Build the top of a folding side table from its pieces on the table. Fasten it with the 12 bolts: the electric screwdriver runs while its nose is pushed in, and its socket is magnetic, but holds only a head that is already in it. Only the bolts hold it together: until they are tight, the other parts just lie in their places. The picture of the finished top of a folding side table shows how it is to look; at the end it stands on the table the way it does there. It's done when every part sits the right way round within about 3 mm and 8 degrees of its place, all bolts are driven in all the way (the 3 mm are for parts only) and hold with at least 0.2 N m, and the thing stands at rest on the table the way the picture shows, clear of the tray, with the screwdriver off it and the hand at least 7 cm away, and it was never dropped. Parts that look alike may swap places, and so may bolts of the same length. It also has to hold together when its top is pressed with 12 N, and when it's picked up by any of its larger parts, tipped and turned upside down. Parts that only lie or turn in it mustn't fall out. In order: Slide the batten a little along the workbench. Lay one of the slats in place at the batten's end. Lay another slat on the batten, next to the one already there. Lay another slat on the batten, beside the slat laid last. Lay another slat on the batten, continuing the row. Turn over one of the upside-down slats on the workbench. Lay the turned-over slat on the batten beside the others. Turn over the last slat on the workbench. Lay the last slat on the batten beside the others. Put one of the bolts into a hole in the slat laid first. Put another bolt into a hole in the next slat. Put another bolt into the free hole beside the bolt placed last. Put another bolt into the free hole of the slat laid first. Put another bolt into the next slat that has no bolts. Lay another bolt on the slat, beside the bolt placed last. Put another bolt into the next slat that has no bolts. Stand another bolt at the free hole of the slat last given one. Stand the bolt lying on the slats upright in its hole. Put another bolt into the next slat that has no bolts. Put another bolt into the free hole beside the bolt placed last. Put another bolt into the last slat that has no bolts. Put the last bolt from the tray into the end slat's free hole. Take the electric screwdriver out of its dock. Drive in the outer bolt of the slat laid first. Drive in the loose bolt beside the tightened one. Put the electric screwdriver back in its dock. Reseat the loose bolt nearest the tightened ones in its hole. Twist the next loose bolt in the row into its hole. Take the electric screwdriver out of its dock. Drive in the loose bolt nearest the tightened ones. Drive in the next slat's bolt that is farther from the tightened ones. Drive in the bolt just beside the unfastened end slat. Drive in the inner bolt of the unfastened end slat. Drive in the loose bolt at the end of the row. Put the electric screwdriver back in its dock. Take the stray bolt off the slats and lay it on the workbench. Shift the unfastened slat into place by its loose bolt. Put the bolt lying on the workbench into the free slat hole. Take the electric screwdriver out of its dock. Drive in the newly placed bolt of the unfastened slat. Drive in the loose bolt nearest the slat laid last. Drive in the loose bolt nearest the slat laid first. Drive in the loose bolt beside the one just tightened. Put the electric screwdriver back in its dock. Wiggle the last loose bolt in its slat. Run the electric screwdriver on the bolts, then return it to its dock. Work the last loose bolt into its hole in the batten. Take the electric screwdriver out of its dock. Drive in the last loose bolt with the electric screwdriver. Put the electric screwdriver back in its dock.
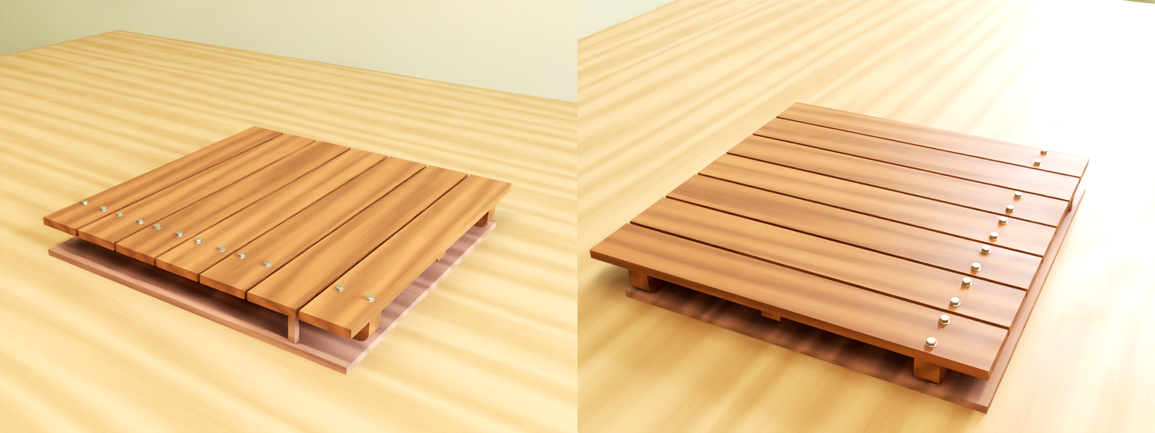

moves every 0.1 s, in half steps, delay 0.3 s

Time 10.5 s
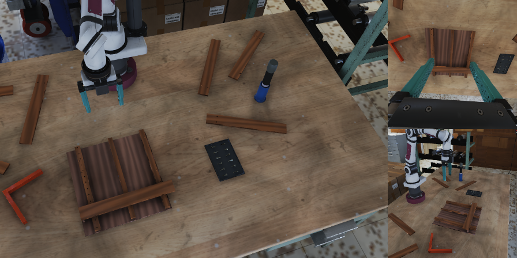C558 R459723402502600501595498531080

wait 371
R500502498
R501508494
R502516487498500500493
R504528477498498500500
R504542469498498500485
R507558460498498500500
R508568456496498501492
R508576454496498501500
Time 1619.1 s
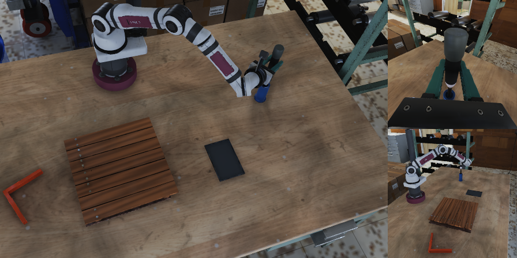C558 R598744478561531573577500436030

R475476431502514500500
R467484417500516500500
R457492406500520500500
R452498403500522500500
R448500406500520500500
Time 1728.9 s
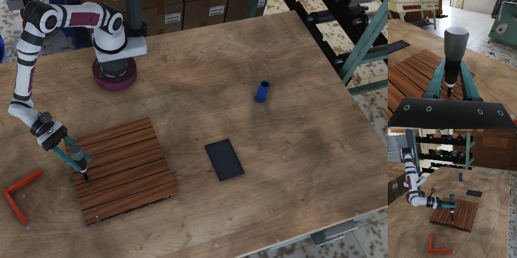C558 R444758374575530441438500421029

hold
hold
hold
hold
hold
hold
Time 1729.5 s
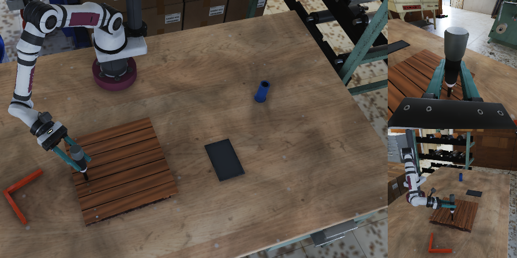C558 R444758374575530441438500421029

hold
hold
hold
hold
hold
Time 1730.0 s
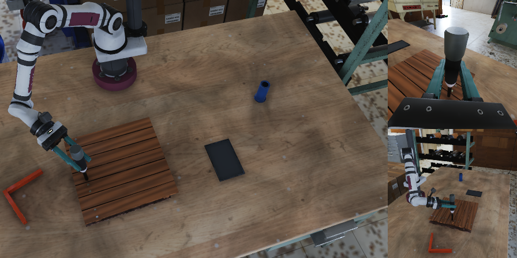C558 R444758374575530441438500421029

hold
hold
hold
hold
hold
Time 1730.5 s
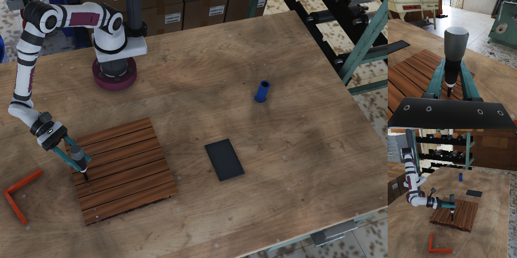C558 R444758374575530441438500421029

hold
hold
hold
hold
hold
hold
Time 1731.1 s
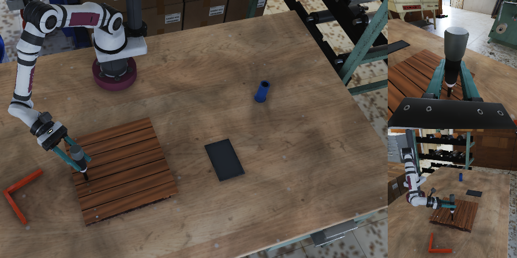C558 R444758374575530441438500421029

hold
hold
hold
hold
hold
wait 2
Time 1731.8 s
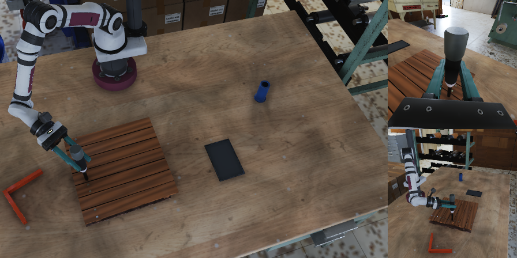C558 R444758374575530441438500421029

hold
hold
hold
hold
hold
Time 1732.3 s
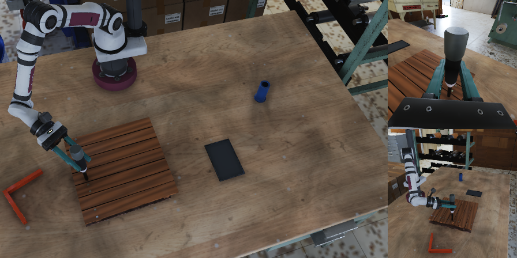C558 R444758374575530441438500421029

hold
hold
hold
hold
hold
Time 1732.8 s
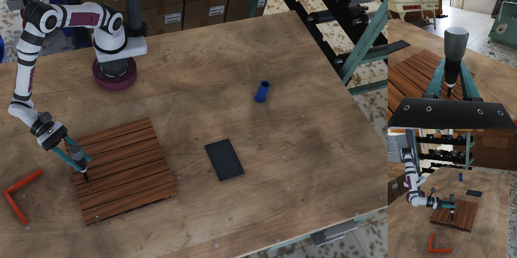C558 R444758374575530441438500421029

hold
hold
hold
hold
hold
hold
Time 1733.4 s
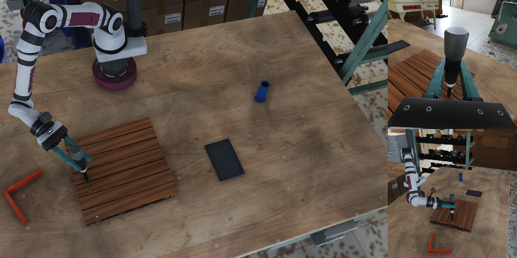C558 R444758374575530441438500421029

hold
hold
hold
hold
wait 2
R500498500
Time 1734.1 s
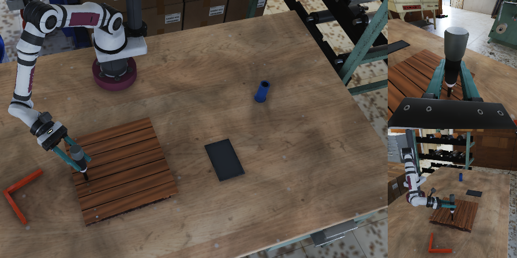C558 R444758374575530441438500421029

R500494500
R500488500
R504480499500498500500
R508472497
R522468496500494500500
